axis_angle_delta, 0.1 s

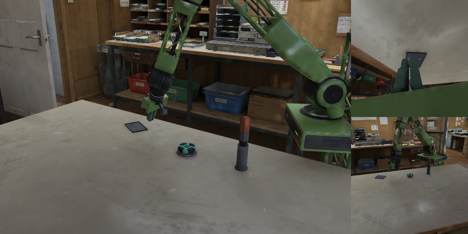R 808 54 68, 29 -33 -90, 59 80 -10, 6. Base. Camera 509 1395 599, 13 -93 -35, -99 -14 0

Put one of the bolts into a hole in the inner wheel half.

position: -1.7 1.6 0.1; rotation: 0.48 0.87 0.08 6.5; gripper: 0.0
base: 0.0 0.0 0.0
